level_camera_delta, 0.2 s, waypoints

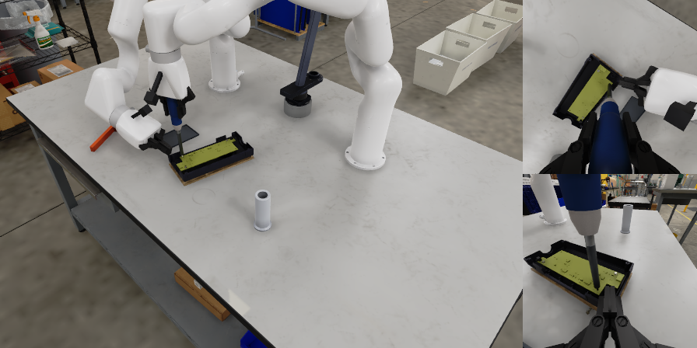R -290 752 978, 82 34 -46, -49 0 -87, 0. L -239 611 973, 0 100 1, -94 -1 35, 34. Camera 818, 0 66 75, 100 0 0

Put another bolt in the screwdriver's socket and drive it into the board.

R500500500 L500501500500500500466
